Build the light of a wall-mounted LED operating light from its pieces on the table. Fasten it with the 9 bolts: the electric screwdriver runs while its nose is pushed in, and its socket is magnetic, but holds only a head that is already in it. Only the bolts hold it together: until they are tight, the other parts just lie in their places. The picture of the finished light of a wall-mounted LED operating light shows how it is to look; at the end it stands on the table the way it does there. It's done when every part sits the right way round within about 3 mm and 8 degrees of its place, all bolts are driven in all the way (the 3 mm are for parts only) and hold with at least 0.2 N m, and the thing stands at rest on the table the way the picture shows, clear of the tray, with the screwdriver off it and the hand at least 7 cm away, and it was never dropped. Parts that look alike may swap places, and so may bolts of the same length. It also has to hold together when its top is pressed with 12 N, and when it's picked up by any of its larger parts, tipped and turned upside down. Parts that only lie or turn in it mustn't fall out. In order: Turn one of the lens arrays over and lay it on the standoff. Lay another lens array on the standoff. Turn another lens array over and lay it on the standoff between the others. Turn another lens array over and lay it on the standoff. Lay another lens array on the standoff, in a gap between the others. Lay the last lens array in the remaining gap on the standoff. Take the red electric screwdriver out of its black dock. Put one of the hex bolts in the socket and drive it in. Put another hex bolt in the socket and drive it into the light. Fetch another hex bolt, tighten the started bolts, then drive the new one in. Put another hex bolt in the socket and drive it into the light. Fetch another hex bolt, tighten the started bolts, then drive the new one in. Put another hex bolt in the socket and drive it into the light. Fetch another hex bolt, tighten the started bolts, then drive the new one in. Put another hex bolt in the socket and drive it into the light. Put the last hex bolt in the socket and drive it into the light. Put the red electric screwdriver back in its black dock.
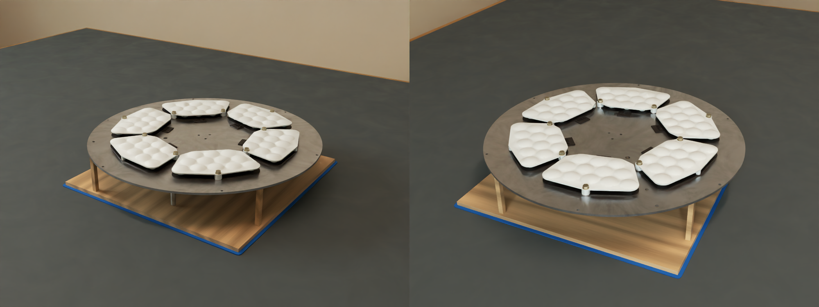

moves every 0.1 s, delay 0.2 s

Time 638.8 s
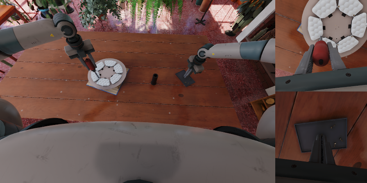C564 R599669370497600500523500403002e638553311 L425626357500600500589500545037e355556308

R452472510504464517500
R447473510507462519500
R446474510509461520500e496508504
R446475509511461520500 Le501502501
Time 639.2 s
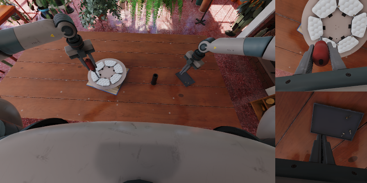C564 R586660372482598499554509417002e638552310 L425627357500600500589500545037e355557308

R446476510513462520500
R446480510515463520500
R446486510517464520500
R446489509519465520500
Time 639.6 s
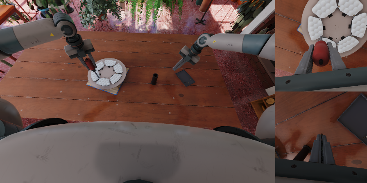C564 R568652376461592498580532449002e637553312 L425626357500600500589500545037e355556308

R446491508521466520500
R447492509523467521500
R446492510525468521500
R447492510527470521500
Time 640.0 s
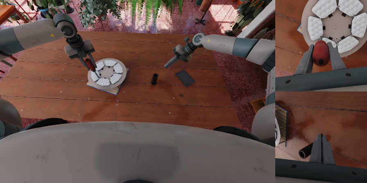C564 R551649379443582497582557492002e633562313 L425626357500600500589500545037e355556308

R447491510528471521500
R448492509530473520500
R447493510531475521500
R447497510533477521500
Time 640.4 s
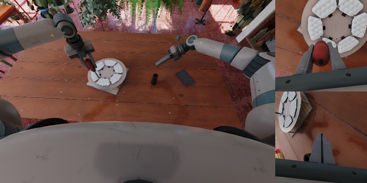C564 R536647382428569496565569531002e627574315 L425626357500600500589500545037e355556308

R448501509534479521500
R449505509535480521500
R449507510536482521500
R449508510537484521500
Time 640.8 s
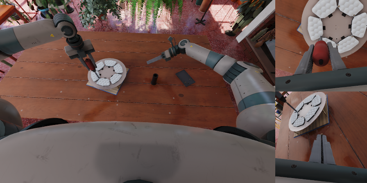C564 R516646386414550495531560574002e617588316 L425626357500600500589500545037e355556307

R449509510537487520500
R454508509535490519500 L500500499
R460507508531492517500 L501499498
R470505506525494513500 L501497498
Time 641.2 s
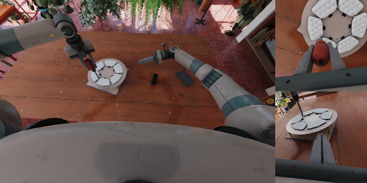C564 R500649389405530495504529596002e600603317 L425627357500600500589500545037e355556307

R479503503517497509500 L501497498
R489501500510499505500
hold
R500499498502500500500
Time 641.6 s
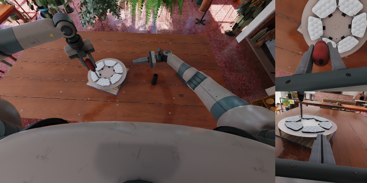C564 R490651391402517495495503600002e583610318 L425626357500600500589499545037e356556307

hold
R501499499
hold
hold
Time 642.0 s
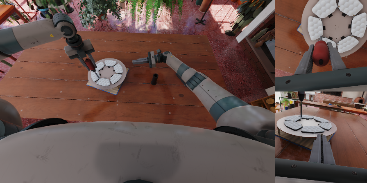C564 R489651391402517495495500600002e582611318 L425626357500600501589499545037e355556307

hold
hold
hold
hold
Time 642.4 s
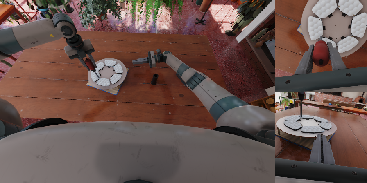C564 R489651391402517495495500600002e582611318 L425626356500600501589499545037e355556307

hold
hold
hold
hold
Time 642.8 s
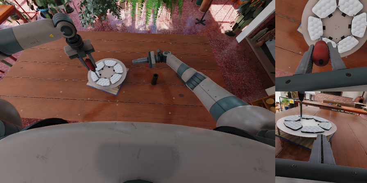C564 R489651391402517495495500600002e582611318 L425626356500600501589499545037e355556307

hold
hold
L501497499
L501496499
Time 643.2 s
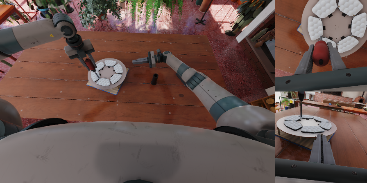C564 R489651391402517495495500600002e582611318 L425626357500600501589499545037e355556307

L501493499
L500490500
L501484500
L502479500
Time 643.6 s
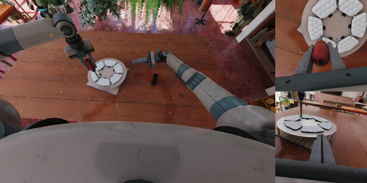C564 R489651391402517495495500600002e582611318 L425626357500600500589499545037e355556307

L508476503
L516476507
L528479513
L540483518
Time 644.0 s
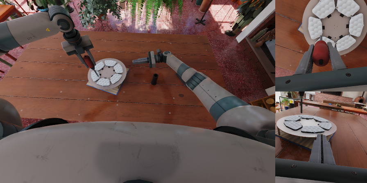C564 R489651391402517495495500600002e582611318 L425621357500600500589499545037e356554308

L550486524
L554489527e546497544
L556491529
L556492530
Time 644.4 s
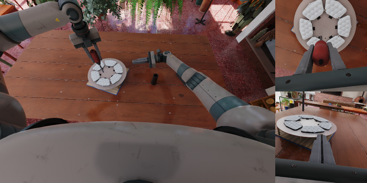C564 R489651391402517495495500600002e582611318 L438615364500600500589500545037e364553318

L557492530
L558493528
L558493528
L559492528
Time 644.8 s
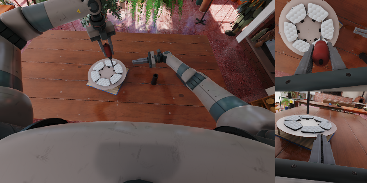C564 R489651391402517495495500600002e582611318 L456613374500600500589500545037e380552331

L558492528
R500498498 L555494526
L547498522
L537502518
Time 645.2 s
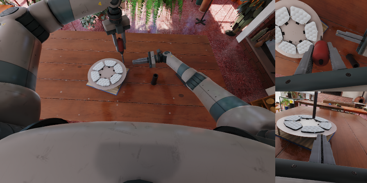C564 R489651391402517495495500600002e582611318 L475611383500600499589500545037e399551341

L525505512
L514506507
L506505502
L501502500
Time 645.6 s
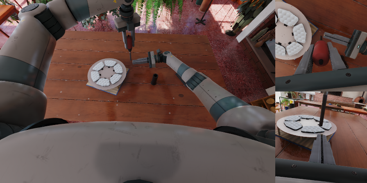C564 R489651391402517495495500600002e582611318 L487612389500600500589500545037e413551346

hold
L499499499
hold
hold
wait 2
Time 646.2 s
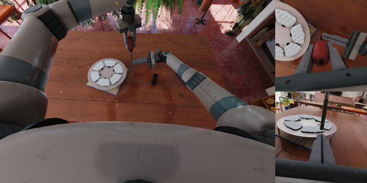C564 R489651391402517495495500600002e582611318 L488614390500600500589500545037e414552346

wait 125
L501498499
L502499500
L503501501
L505503501
L505503501
L503503500
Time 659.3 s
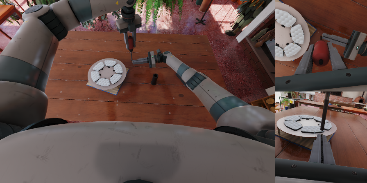C564 R489651391402517495495500600002e582611318 L488614390500600500589500545037e415552346

hold
L500501499
hold
hold
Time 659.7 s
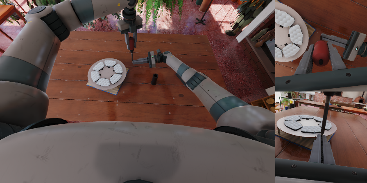C564 R489651391402517495495500600002e582611318 L489616391500600500589500545037e416553346

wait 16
L500499498
L500500497
hold
L500500497
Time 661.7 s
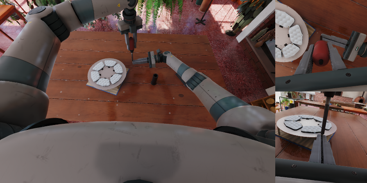C564 R489651391402517495495500600002e582611318 L489616391500600500589500545037e416553346

L500501498
R500497499500500501500 L500502499
L500503499
L500504499
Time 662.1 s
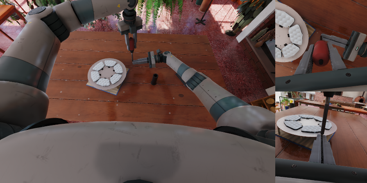C564 R489651391402517495495500600002e582611318 L489617391500600501589499545037e416553346

L500504499
hold
hold
hold
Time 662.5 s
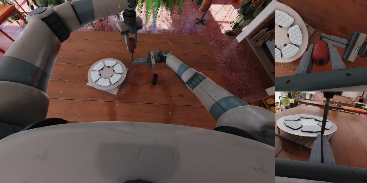C564 R489652391402517495495500600002e581611318 L489617391500600500589500545037e416554346

L499499498
L499497499
L499496499
hold
